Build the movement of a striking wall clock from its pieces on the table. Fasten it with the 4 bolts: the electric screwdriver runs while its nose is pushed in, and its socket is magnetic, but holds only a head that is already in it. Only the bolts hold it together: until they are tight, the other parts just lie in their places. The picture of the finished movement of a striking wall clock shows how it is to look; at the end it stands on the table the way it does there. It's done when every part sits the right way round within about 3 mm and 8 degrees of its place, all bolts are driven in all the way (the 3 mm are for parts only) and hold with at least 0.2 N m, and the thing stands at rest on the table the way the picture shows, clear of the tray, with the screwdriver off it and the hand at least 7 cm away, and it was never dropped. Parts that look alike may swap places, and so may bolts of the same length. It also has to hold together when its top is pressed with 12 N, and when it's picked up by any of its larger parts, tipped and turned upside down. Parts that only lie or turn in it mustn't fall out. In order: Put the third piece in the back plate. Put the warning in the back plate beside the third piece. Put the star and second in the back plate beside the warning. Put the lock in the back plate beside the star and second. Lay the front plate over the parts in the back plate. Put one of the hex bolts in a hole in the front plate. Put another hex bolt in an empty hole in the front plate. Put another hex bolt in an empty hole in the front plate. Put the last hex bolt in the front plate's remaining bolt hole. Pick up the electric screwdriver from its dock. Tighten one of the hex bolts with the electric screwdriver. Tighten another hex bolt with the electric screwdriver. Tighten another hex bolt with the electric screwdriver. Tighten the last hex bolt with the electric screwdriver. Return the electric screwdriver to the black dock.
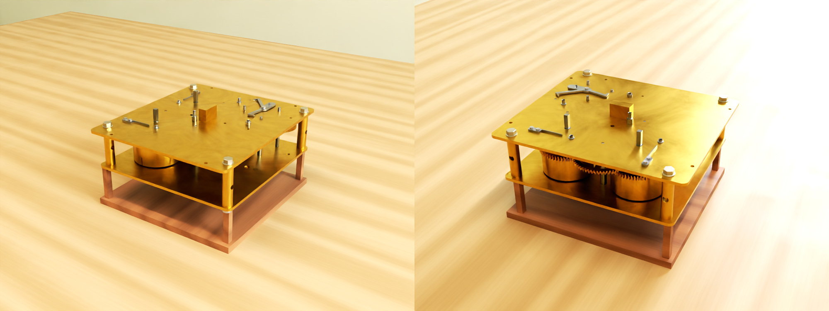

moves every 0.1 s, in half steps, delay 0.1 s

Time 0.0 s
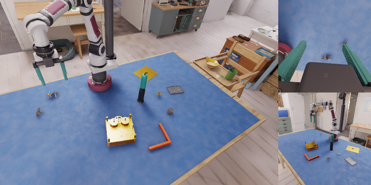C545 R419628386500600500414500449080

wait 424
R509504501
R521508506501498502500
R544514511502494506500
R567522518501490508500
R584528523501490510500
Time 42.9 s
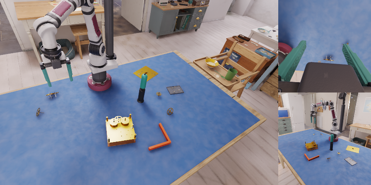C545 R426630388497600500416497446080

R592528524501490510500
R597524524499488509500
R599522524499488509500
R599518526499488509500
R599514526497488509480
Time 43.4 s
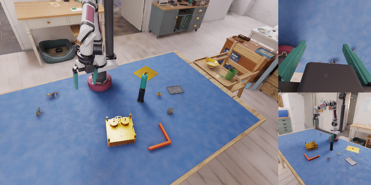C545 R455638395484599499424486437080

R601510525496486508500
R601506525496486508500
R601504523494488506500
R603502522494488506500
R603500524494488506500
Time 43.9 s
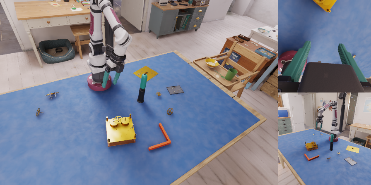C545 R480639401474596491433476430060

R601502525491488505500
R603504524491486503500
R605504524491486503500
R603508522489486504500
R603512522488486502500
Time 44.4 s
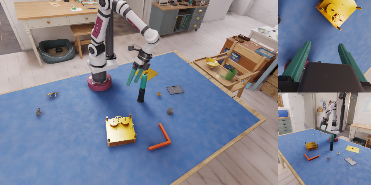C545 R508640407469593479445464425060

R604518520488486502500
R601524519488486502500
R599532519487486500500
R597540520489486498500
R595548519489486498500
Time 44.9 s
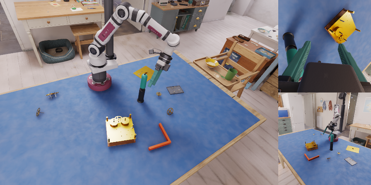C545 R536646413469588464456453423060

R590556516488488496500
R584562516488488496500
R580568517488486496500
R577574516490488495500
R574580513492488494500
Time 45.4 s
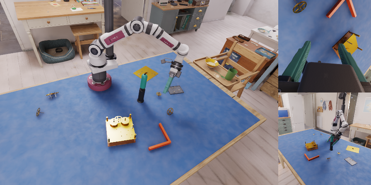C545 R561665418474583450465444425060

R567580511492488494500
R556574511492490494500
R547564507494492496500
R538552506496494495500
R527538504496496495500
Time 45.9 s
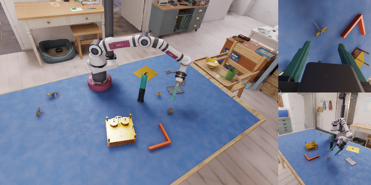C545 R574682420480580444469440426060

R517524501497496497500
R510514499
hold
hold
hold
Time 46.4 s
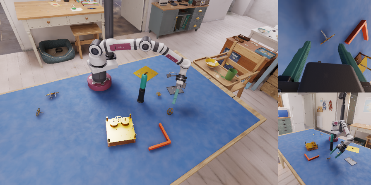C545 R577687420482579442469439427060

hold
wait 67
R499502498504498499500
R497502497509496495500
R493496492518492485500
R488486489527488478500
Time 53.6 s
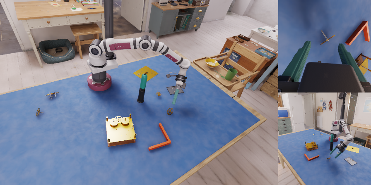C545 R577687420485581444469442424060

R484460489531484473500
R482430489533482468500
R481410487533480468500
R482404485530482469500
R485410486525484468500
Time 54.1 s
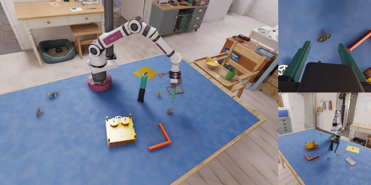C545 R572671416520594472472478407060

R487424487523484469500
R488448489520484472500
R490476491515486476500
R492502490511490477500
R493522492510492480500
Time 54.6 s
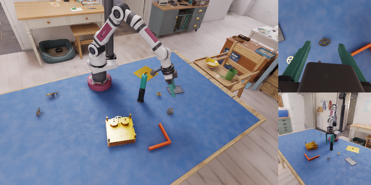C545 R568656413546589491482499402060

R492534494509492482500
R494542496506494485500
R496548495504496488500
R496554495505496490500
R496560495504496488500
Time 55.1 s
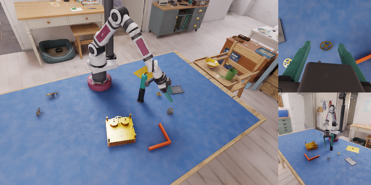C545 R566666411559581500488508401060

R497564497502496489500
R495572497503496491500
R497576497503496491500
R506570498501498491500
R517558501
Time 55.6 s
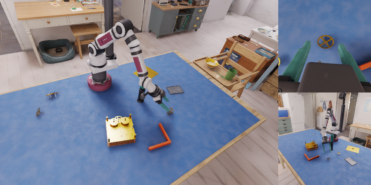C545 R565685410567574506493513401060

R519540500499500498500
R515522501
R509510503
R504502501
hold
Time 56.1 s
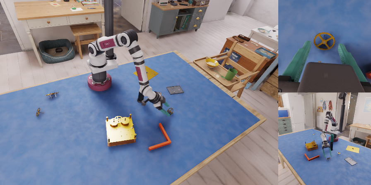C545 R569695410568573506494513401060

hold
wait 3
R503502501
R504504501
R507506502
R511510502
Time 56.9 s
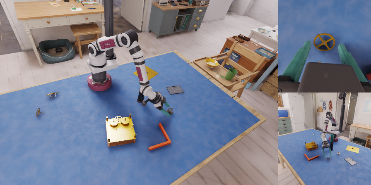C545 R570695410568573506494513401060

R511512502
R511510502
R509506501
R504504501
R502502499
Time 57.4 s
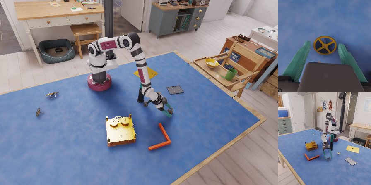C545 R573698411568573506494513401060

hold
hold
R500500500500500500460
R500500500500500500460
R500500500500500500460
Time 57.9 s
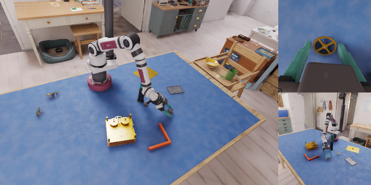C545 R573698411568573506494513401051

R500500500500500500490
R500500500500500500490
R500494500500500500490
R500488500
R500480500
R500474500
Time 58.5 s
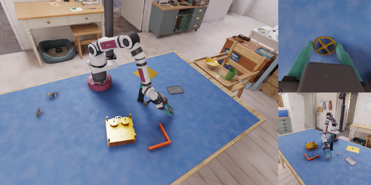C545 R573697411568573506494513401050

R500478500
R501486502
R501492502
R500496500
hold
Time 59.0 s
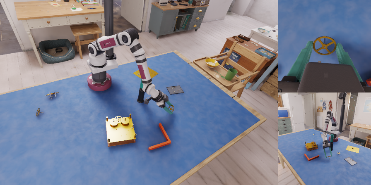C545 R573692411568573506494513401050

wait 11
R495498497
R487492492501504504500
R473484484505508509500
R454476475508514516500
R441472469507516521500
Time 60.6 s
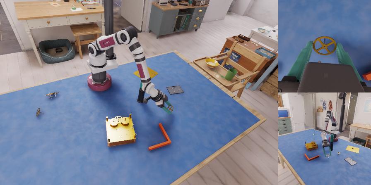C545 R570690409566575505491515402050

R437470464507518521500
R435472465510518522500
R432474466510518524500
R426474462511520526500
R418474456510524528500
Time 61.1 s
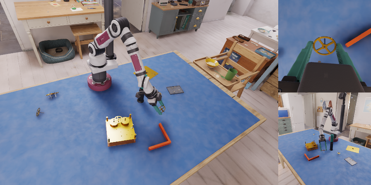C545 R552682400552585502471519406050

R412476452510526530500
R405476450513526532500
R401478449514528535500
R399480450512528536500
R398484448512528536500
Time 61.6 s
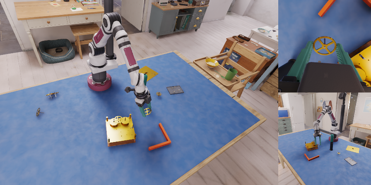C545 R528675388528596503445519419050

R398490448512530536500
R396496448512530536500
R398500448512528536500
R409508455511524532500
R433524470508518523500
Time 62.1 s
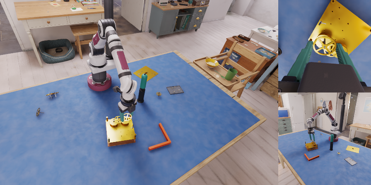C545 R500672374499599513421507439050

R460538482505512515500
R482546491
R495542497
R500528500
R500516500
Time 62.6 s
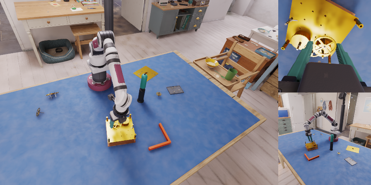C545 R490682370489598518415500447050

hold
hold
hold
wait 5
R501502497
R501506497
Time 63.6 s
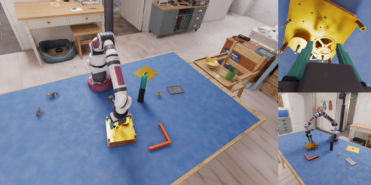C545 R490684370489598518415500447050

hold
R500502500
hold
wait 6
R500504500496500499500
R500506500494500500500
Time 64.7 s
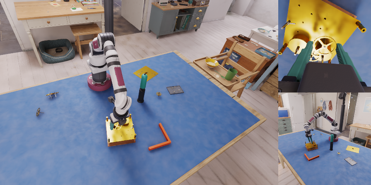C545 R490685369489598517415500447050

R500506500494500502500
R500502500496500501500
hold
hold
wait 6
R500500500501500497500
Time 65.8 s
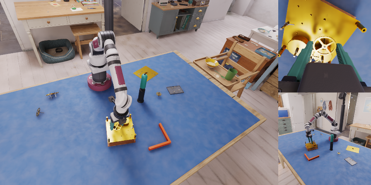C545 R490686369488598514415497447050

R499500498503500495500
hold
hold
hold
hold
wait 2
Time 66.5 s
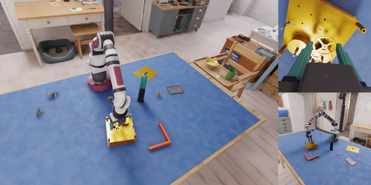C545 R490686369490598515415500447050

hold
hold
R500500500500500500514
R500500500500500500505
hold
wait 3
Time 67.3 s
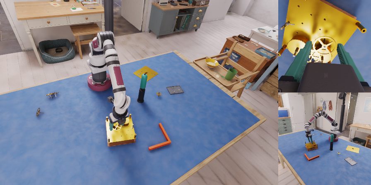C545 R490686369491598515415500447055

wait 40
R500500500500500500503
R500498500
R500494500
R500486500
R500478500
R512466504
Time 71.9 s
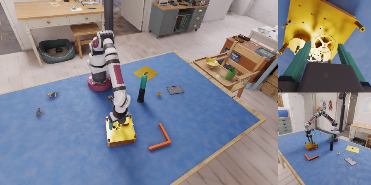C545 R490683369491598515415500447058

R528454509498498501500
R549448521
R571450535496498501500
R583454546496496499500
R585460552495496497460
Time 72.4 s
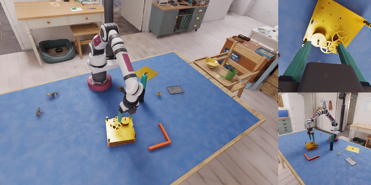C545 R503671375489599511417497445058

R583466559495496497460
R581474564497496497460
R580480568497496497500
R579486573497496497473
R574494576498496494500
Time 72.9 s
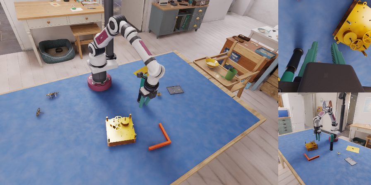C545 R525663392490599506419495442021

R572502581498496494500
R567510585498496494500
R561518587498498494500
R555526589500498494500
R549534589500496494500
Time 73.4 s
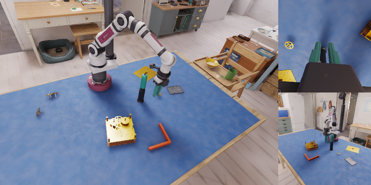C545 R544665414494600502420496440016

R543540591500496494500
R538546593
R533550592501498496500
R527554588502498493500
R519556570502498493500
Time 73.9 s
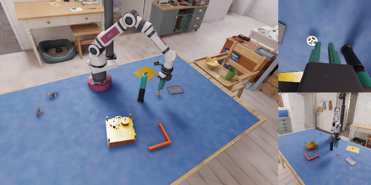C545 R555678441498600500422499437016

R512554547
R505546526
R503532508
R503518501
R500508500
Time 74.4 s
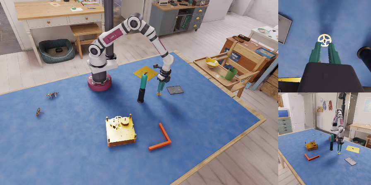C545 R557688448499600501423500437016

hold
hold
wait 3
R500502500
R500506500
R501510502
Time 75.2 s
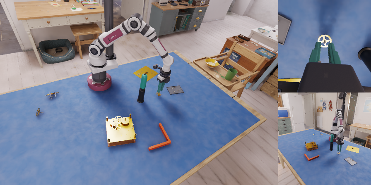C545 R557690448500600501423501437016

R501514502
R500516500
R500512500498500501500
R500508500
hold
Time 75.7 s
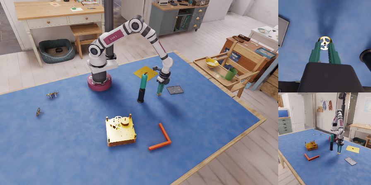C545 R557693448499600500422500437016

hold
R500498500500500500485
hold
R500500500
hold
R500500500
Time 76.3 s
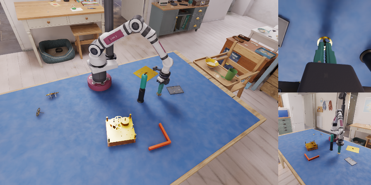C545 R557693448499600500423500437003

R500496500
R500488500
R500480500
R500474500
R500478500
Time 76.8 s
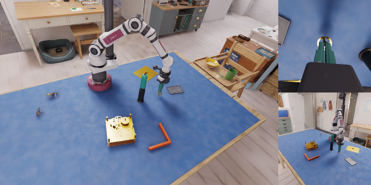C545 R557690448500600500423500437002

R500486500
R500492500
hold
hold
hold
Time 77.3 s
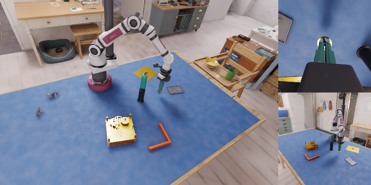C545 R557687448499600500423500437002

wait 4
R499500498
R499492492
R499480484500502500500
R497462465500506500500
R494446445500508500500
R491442429500510500500
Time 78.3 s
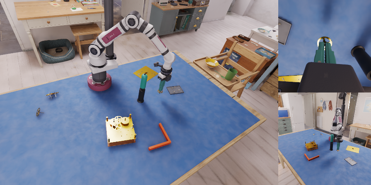C545 R557680442500600501421500439002

R485448418498512501500
R476460411499512503500
R471472406499514503500
R467486403498514501500
R463498403498514501500
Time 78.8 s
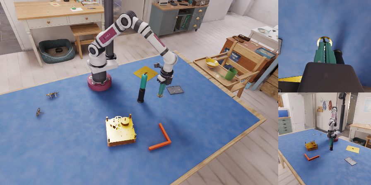C545 R550669416500600501414501450002

R460504406498514501500
R456508407496514501500
R450510409496514501500
R445512413499512503500
R442512416499512503500
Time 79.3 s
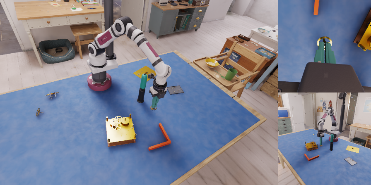C545 R538670393500600501408500460002

R440510417498514501500
R435504420498514501500
R430500424498514501500
R430496429498512501500
R430498437499512503500
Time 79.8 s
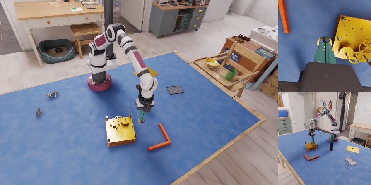C545 R520671372500600501404501472002

R448512452499510503500
R471528470
R488538483498502501500
R497540492
R502530499
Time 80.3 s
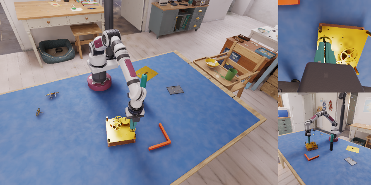C545 R510678362499600501402499478002

R503518501
R500510500
hold
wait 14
R502502499
R503508497
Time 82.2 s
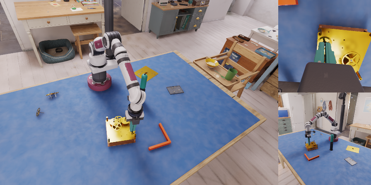C545 R510681363499600500402500478002

R503508497
hold
hold
R500500500
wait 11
R500504500499500503500
R500506500
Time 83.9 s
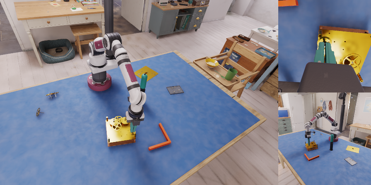C545 R511682362499600500402499478002

R500504500
hold
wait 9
R500500500500500500509
hold
R500500500500500500514
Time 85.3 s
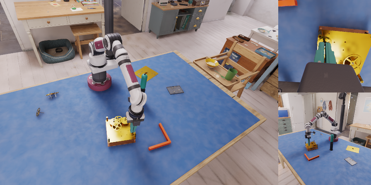C545 R511683362498600500402498478002

R500500500500500500506
R500500500500500500497
hold
R500500500500500500497
hold
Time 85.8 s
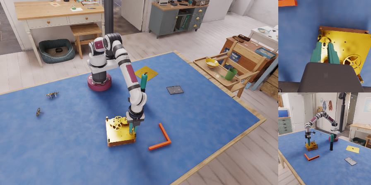C545 R511683362498600500402498478012

hold
R500500500500500500497
hold
R500500500500500500505
hold
